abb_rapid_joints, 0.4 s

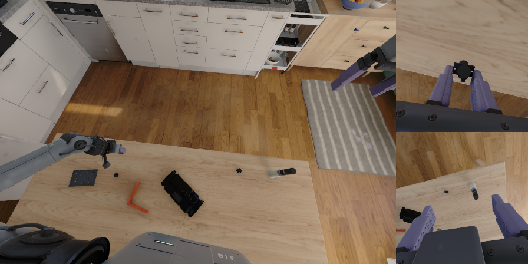R joints 144 29 -147 74 -84 49 113, 540 -377 573, 0 0 -100, 0 -100 0, 94. L joints -3 81 -35 101 -44 -19 105, 331 508 77, 17 3 -99, -16 99 0, 30. Torso joints 675. Base. Head 10 68. Camera 216 10 863, 37 7 -93, 18 -98 0
T_ROB_R: MoveAbsJ [143.8,28.9,-146.8,73.5,-84.0,49.2,113.5], vmax, fine, tool0;
T_ROB_R: g_MoveTo 94.0;
T_ROB_L: MoveAbsJ [-2.6,80.7,-35.2,101.4,-44.2,-18.8,105.3], vmax, fine, tool0;
T_ROB_L: g_MoveTo 30.5;
Set_torso [675.0];
Set_base [0.0,0.0,0.0];
Set_head [10.1,67.9];

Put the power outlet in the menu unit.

T_ROB_L: MoveAbsJ [-3.4,81.7,-35.2,105.6,-44.3,-21.0,108.3], vmax, fine, tool0;
T_ROB_L: g_MoveTo 0.3;
Set_base [0.1,0.0,0.0];
Set_head [10.3,67.9];
